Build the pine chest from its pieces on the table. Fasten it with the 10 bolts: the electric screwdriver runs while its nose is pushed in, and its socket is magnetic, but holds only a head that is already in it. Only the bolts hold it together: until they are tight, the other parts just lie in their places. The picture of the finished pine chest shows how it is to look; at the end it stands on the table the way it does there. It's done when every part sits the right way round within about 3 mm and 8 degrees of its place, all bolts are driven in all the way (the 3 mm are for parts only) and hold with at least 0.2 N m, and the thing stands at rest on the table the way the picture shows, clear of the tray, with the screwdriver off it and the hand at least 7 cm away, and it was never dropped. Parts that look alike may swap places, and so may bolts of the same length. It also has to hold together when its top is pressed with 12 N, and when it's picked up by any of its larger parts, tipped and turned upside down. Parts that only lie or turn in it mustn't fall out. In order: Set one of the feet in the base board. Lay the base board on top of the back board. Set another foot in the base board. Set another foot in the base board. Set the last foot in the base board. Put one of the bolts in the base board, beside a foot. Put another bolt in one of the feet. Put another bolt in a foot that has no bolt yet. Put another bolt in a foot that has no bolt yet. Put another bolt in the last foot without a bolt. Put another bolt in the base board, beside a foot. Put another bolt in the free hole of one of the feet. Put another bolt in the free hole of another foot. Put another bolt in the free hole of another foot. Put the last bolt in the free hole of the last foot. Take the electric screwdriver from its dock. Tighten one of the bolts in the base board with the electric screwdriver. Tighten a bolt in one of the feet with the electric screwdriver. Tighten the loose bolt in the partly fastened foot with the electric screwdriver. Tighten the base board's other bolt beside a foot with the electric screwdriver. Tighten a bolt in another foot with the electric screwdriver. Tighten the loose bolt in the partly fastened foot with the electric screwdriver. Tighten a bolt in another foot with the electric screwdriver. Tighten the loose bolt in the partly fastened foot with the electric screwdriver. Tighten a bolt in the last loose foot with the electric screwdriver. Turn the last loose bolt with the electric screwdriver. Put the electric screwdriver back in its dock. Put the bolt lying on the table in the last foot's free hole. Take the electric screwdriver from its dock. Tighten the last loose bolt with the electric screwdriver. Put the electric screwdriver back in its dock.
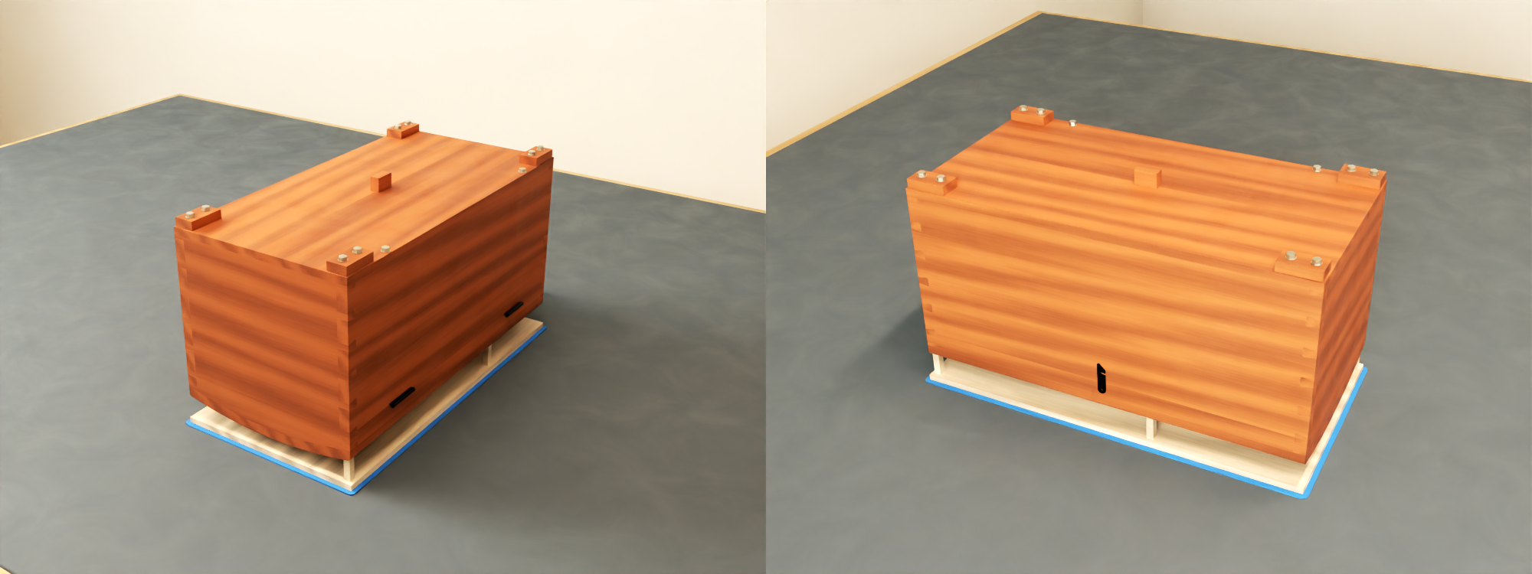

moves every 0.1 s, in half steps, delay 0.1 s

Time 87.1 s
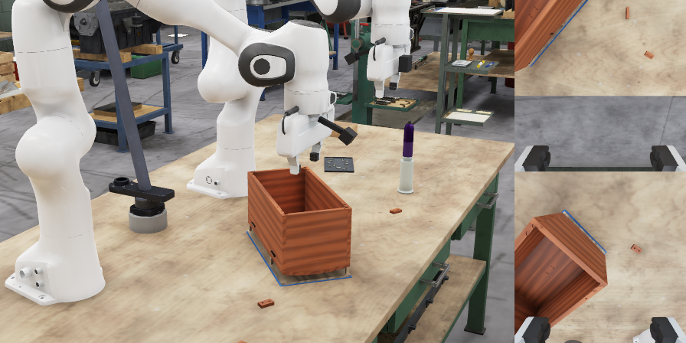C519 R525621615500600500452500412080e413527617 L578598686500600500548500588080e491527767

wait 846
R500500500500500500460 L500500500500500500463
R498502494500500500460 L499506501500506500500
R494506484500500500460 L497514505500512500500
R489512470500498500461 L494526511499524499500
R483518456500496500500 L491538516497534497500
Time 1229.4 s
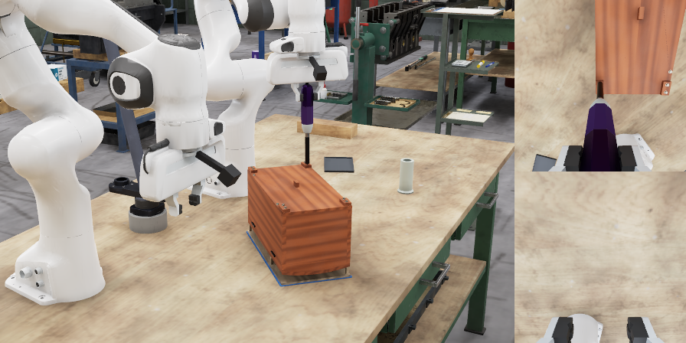C519 R469619550500600500448500414042e376529614 L531605695502600494403500474028e471531800

hold
hold
hold
L499504499
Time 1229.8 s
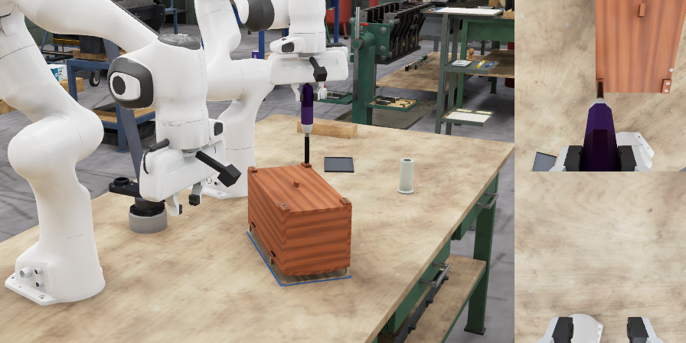C519 R469619550500600500448500414042e376529614 L531605695503600495403502474028e470531800

hold
hold
hold
hold
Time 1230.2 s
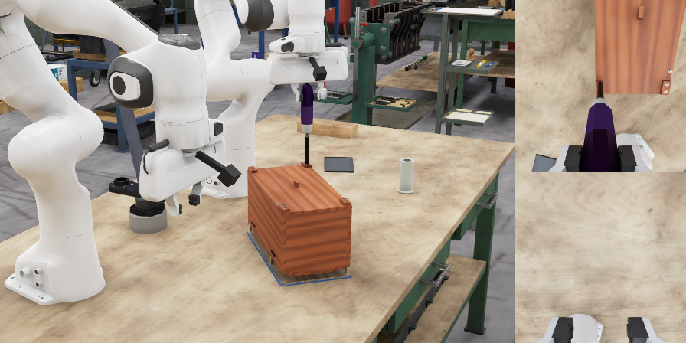C519 R469619550500600500448500414042e376529614 L531605695502600495403500474028e471531800

hold
hold
L499504501
hold
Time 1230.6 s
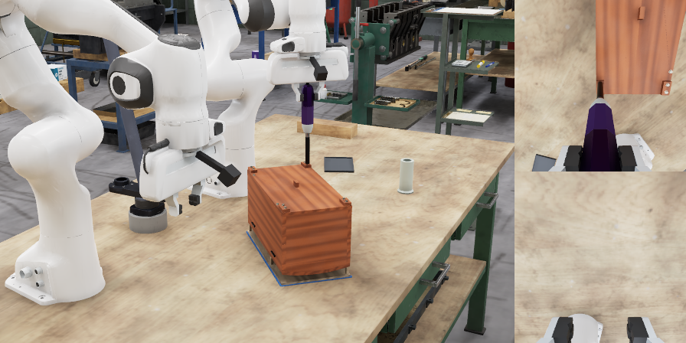C519 R469619550500600500448500414042e376529614 L531605695502600494403501474028e470531801

hold
hold
hold
hold
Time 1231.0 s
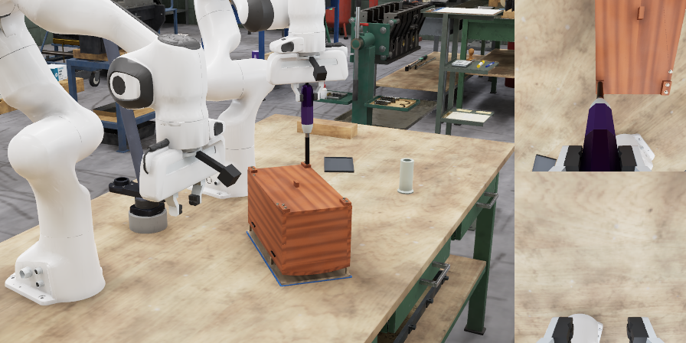C519 R469619550500600500448500414042e376529614 L531605695502600494403501474028e470531801

hold
hold
hold
hold
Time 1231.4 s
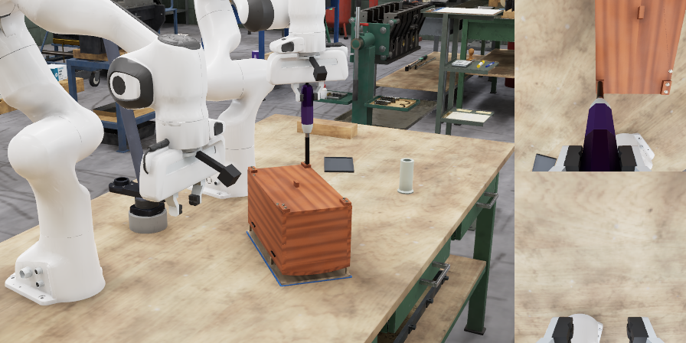C519 R469619550500600500448500414042e376529614 L531605695502600494403501474028e470531801

hold
hold
hold
hold
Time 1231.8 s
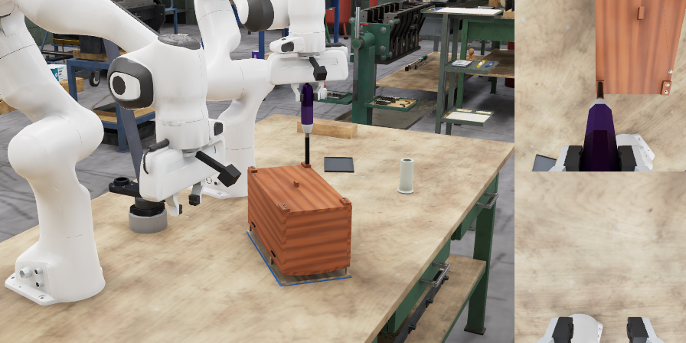C519 R469619550500600500448500414042e376529614 L531605695502600494403501474028e470531800

hold
hold
hold
hold
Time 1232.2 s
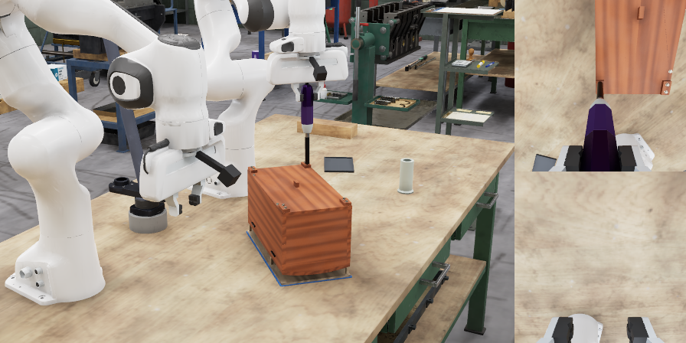C519 R469619550500600500448500414042e376529614 L531605695502600494403501474027e471531800

hold
hold
L499506501
hold
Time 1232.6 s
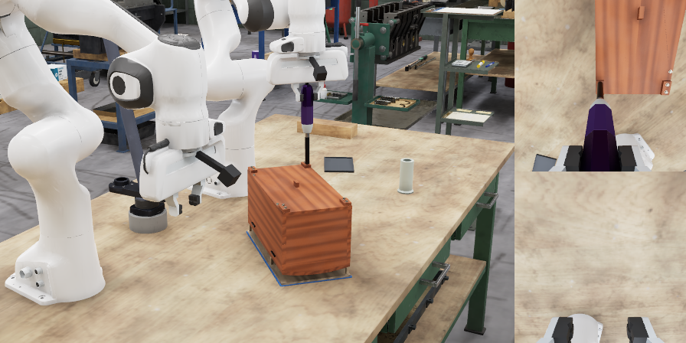C519 R469619550500600500448500414042e376529614 L531605695502600494403501474028e470531800

L500504500
L500502500
hold
hold
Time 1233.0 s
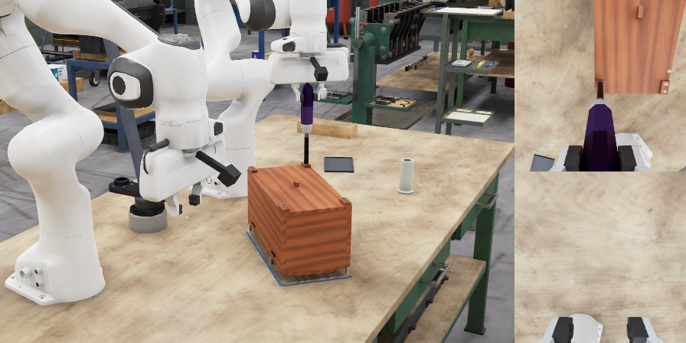C519 R469619550500600500448500414042e376529614 L531605695501600495404499474028e471531800

L499506501
L499504501500500497490
L499502501500500497490
L500502500501500499490
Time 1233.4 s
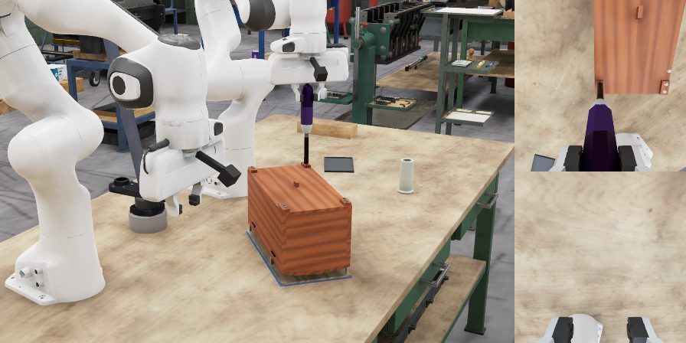C519 R469619550500600500448500414042e376529614 L531605695501600494403499474028e471531800

L501506501
L501504501
hold
hold
